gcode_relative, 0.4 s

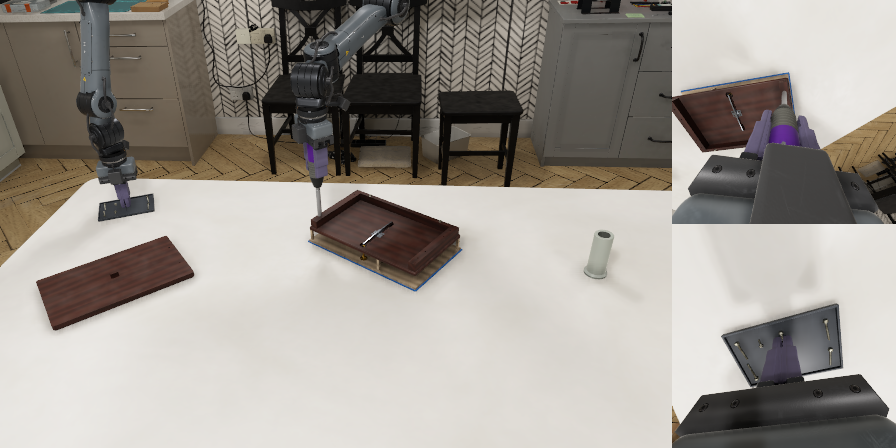R -30 -493 16, 0 0 -100, 1 100 0, 2. L 277 4 197, -1 1 -100, -95 -30 1, 35. Base. Camera 1465 -169 812, -83 15 -54, 20 98 -5

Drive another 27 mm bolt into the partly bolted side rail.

T1 G91 G1 X6.3 Y15.0 Z19.5 A2.1 B0.7 C-2.4 S0.0
T2 G91 G1 X0.2 Y0.1 Z0.2 A0.0 B0.0 C0.0 S25.0
